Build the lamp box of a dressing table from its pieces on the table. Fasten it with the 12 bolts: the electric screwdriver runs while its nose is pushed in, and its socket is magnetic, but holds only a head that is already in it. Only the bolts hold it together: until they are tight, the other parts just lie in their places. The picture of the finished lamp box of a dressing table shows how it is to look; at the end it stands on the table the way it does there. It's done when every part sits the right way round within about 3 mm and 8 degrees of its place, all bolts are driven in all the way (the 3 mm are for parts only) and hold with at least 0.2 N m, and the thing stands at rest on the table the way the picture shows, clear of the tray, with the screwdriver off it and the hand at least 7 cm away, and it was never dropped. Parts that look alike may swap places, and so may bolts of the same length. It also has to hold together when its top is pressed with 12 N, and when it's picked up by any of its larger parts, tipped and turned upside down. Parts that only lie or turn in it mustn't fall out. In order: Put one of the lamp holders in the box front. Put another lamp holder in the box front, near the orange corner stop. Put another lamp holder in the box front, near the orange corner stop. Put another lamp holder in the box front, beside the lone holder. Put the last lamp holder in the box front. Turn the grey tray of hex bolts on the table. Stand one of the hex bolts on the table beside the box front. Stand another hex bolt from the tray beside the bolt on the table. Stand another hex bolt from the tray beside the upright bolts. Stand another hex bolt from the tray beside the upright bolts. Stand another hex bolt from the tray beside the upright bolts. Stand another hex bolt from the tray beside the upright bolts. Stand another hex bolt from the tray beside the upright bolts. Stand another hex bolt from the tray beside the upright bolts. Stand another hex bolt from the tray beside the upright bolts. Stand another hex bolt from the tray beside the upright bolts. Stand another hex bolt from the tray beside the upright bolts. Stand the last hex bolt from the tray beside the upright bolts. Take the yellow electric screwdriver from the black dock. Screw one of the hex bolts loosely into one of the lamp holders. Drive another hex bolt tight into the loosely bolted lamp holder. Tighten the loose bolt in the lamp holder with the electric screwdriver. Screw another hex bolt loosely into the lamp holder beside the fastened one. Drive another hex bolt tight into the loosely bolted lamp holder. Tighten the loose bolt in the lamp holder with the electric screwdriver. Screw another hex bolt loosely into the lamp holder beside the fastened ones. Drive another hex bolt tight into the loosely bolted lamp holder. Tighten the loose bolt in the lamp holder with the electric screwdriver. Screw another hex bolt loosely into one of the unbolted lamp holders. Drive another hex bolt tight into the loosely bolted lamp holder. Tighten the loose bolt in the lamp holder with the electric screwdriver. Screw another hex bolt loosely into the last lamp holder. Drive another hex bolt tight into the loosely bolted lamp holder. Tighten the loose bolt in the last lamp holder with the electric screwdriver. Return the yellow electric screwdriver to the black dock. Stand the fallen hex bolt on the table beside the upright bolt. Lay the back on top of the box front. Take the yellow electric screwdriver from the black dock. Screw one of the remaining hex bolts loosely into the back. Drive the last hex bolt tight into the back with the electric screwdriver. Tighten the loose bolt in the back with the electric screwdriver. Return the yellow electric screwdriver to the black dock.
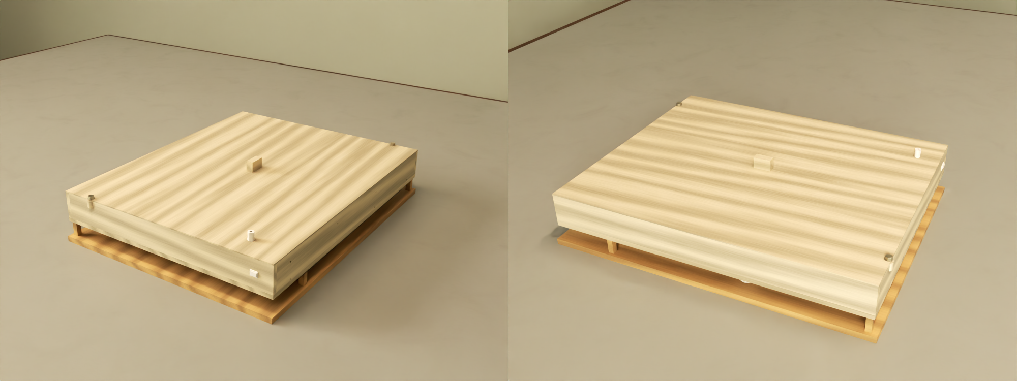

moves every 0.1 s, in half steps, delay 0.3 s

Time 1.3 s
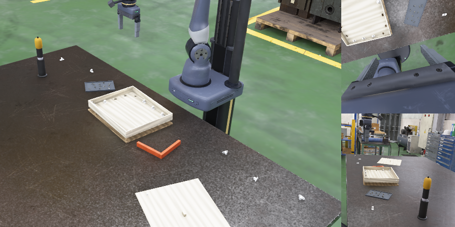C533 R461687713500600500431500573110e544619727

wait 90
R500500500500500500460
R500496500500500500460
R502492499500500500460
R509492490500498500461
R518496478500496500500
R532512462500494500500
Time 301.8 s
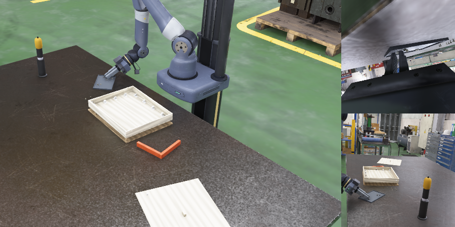C533 R429764744424554463544500410007e468648768

R500500500500500500497
hold
hold
hold
hold
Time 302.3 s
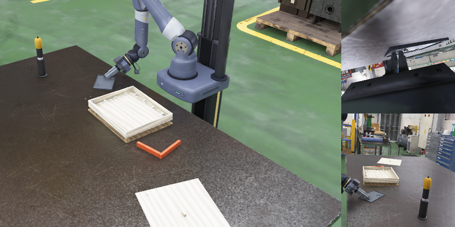C533 R429764745424554463544500410006e468648768

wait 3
R500498498
hold
R500494500
R502490500
R502486500
R500480500502500500500
R499476494509488506500
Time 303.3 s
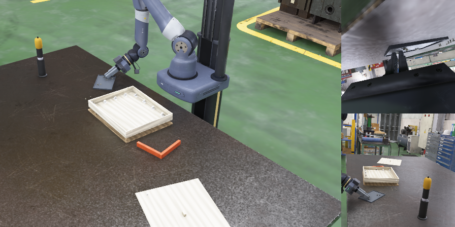C533 R429763744424554463544500410006e468648768

R498480481520470513500
R496486472527456517500
R495492470530450520500
R495496470532450522500
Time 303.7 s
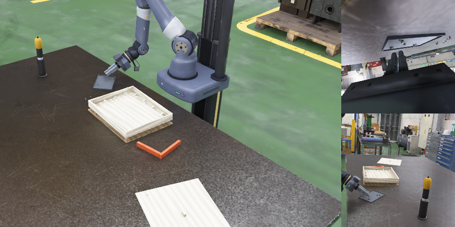C533 R429759743425553461550506413006e472644767

R497498470532450522500
R496498472530450522500
R496498472530450522500
R496500472529450524500
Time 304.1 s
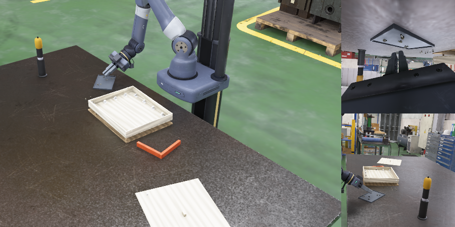C533 R428758737434554447574533441006e473642766

R496500472529450524500
R498500475527452523500
R498500475527452525500
R498500475526450527500
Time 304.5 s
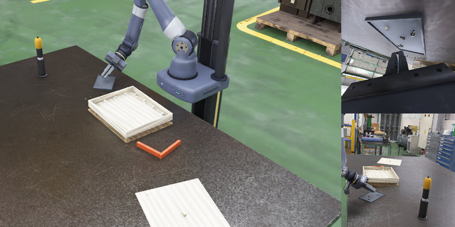C533 R427758731447557437581556482006e473641763

R498500475526450527500
R498500475527450525500
R498500475527450525500
R498500475526450527500
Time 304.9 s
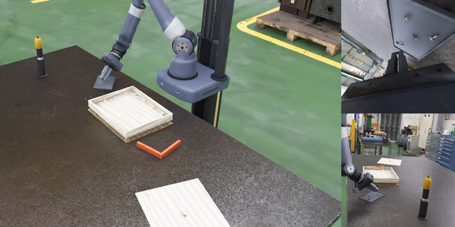C533 R426758725460562432568570524006e473641760

R497502477524452526500
R495500476524450526500
R497500477523448526500
R497500477523448526500
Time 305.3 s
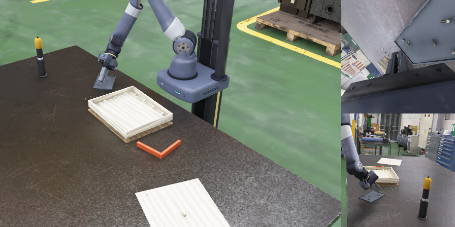C533 R425758720473569433537572559006e473640755

R497500477523450526500
R498500475522448528500
R498500475520448527500
R497502477521448526500
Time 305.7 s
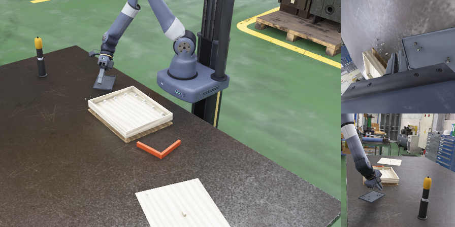C533 R424758715484576437497563578006e473639750

R497502477521448524500
R497502477521448526500
R497502477521446526500
R497502477519446523500
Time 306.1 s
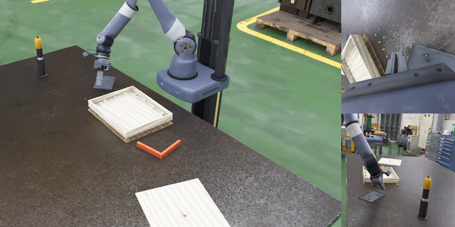C533 R424759710491583446454545577006e474639744

R497502477519446523500
R497504477519446523500
R497506477519446523500
R497510477518450519500
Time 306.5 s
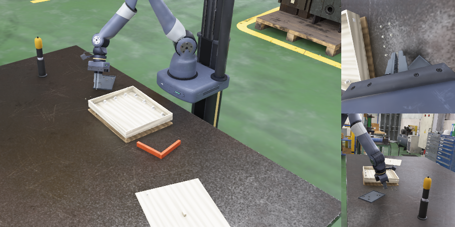C533 R423760704496590456420523556006e475639738

R498514481517456514500
R499516487512468511500
R501516494505486505500
R502514499
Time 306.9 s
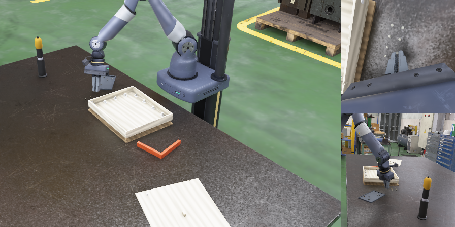C533 R422761699497595468402504522006e475639732

R502510500
R500506502
hold
hold
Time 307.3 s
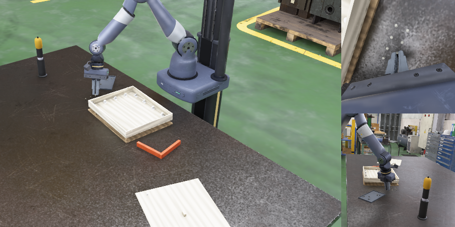C533 R422765698496596471401500511006e473641729

R502500500
hold
hold
R502500500500500500510
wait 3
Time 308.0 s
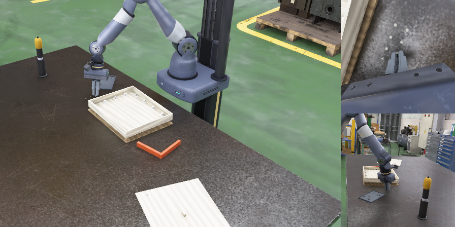C533 R422765698496596471401500512006e473642729

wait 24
R500494500
R500488502498500500504
R501476504498504500500
R502466509497512497500
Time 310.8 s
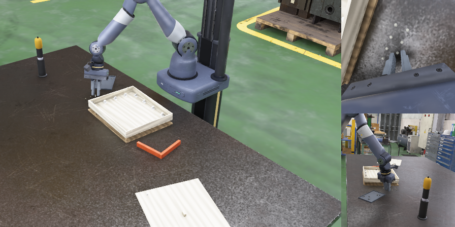C533 R422766698496596471401500512016e473642729

R504470517494530490500
R502482527490546483500
R501488531487552478500
R503492532487556476500
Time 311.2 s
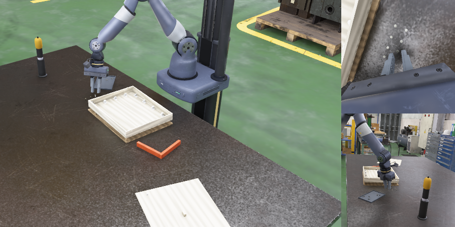C533 R422761699496595470401501516020e475639730

R503494532489556477500
R503496530487554476500
R503496532487554476500
R503496532487552476500
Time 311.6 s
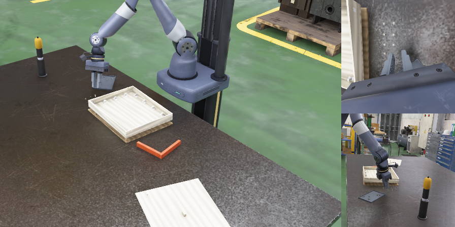C533 R422758705497593463416518551020e476638736

R505496532486552474500
R503498530486552474500
R503498530486552474500
R503498530486550474500
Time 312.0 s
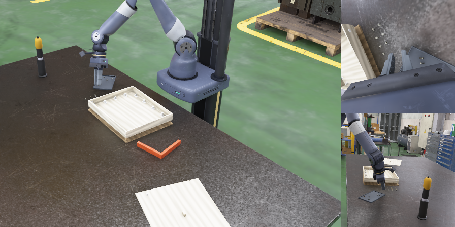C533 R423757712497589455448537577020e475638742

R503500530486550472500
R503500530484552472500
R503498530484552472500
R503498530484550472500
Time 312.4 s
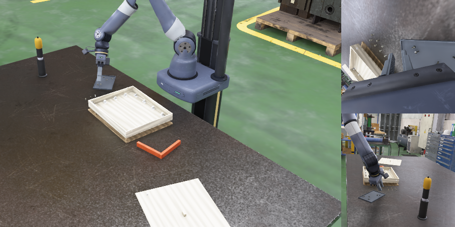C533 R423757718495585447490552585020e475638748

R503498530482548473500
R503500530482550471500
R502498527482548471500
R502498527480548471500
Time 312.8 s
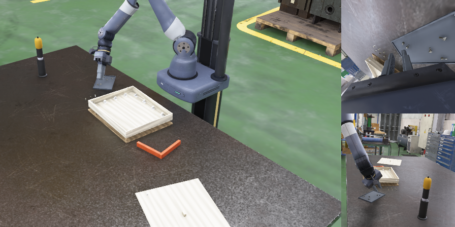C533 R424757725491579440534559573020e474639754

R503500530478548470500
R505500530478548470500
R503500530478546470500
R501500529476546470500
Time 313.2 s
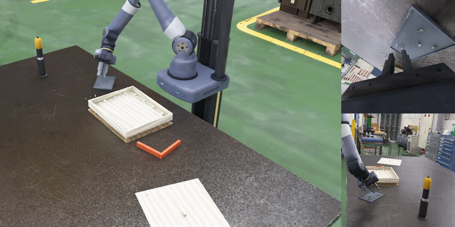C533 R424757731484573433569556545020e474640760

R501502529476546470500
R503502532475546469500
R503502530474544471500
R504504528472544471500
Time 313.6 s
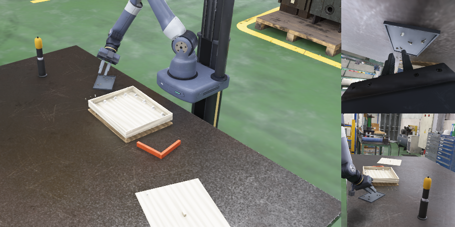C533 R425757738475565429590542507020e474642767

R502508525474540471500
R503510523477534474500
R503510515485520484500
R502508507494510492500
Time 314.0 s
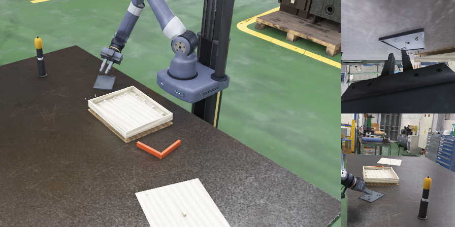C533 R425758744464558427593518469020e473645774

R500504502
R500502500500500500500
hold
hold
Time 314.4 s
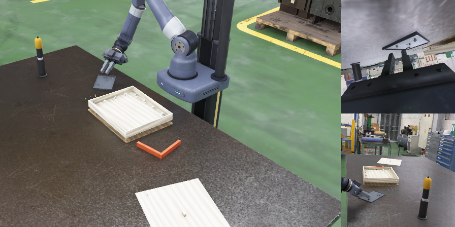C533 R426760748459554426587501451020e473648778

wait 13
R500500498500500500490
R499502494
R500506490
R498508489
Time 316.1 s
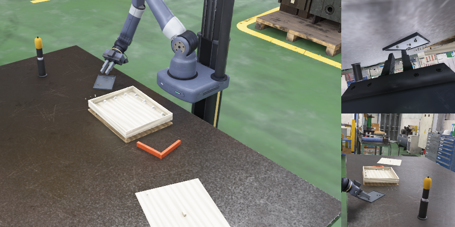C533 R426760748459554426587501451020e472648778

R498508491
R499510496
R500512498
R502510499
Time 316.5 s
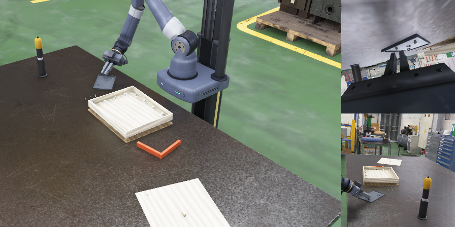C533 R425761746459554426587500452010e471649778

R502506500
hold
hold
hold
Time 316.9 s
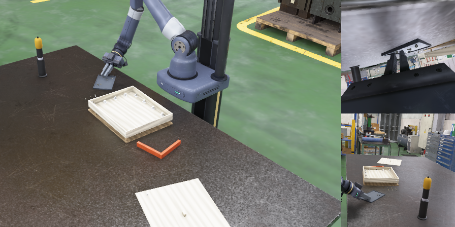C533 R425764745459554426587500452010e469651778

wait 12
R500498498500500500497
hold
hold
hold
R500500500500500500497
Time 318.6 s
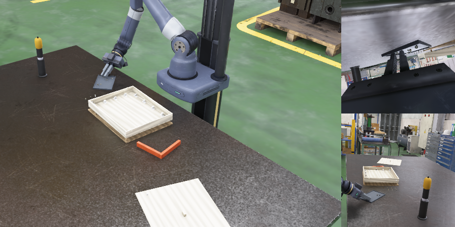C533 R425764746459554426587500451007e469651778

hold
hold
hold
hold
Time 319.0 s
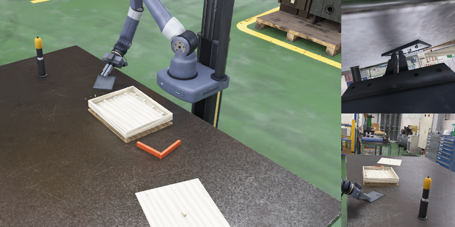C533 R425764746459554426587500451006e469651778

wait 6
R500494500
R500490500
R502484499
R503480497
R502478492508490508500
R502482484520472521500
R502486476528460529500
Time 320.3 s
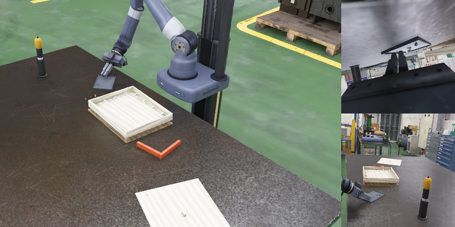C533 R425762746459554426587500451006e470649777

R501492471529456534500
R500496473527454533500
R502498474527454531500
R502498474527454531500
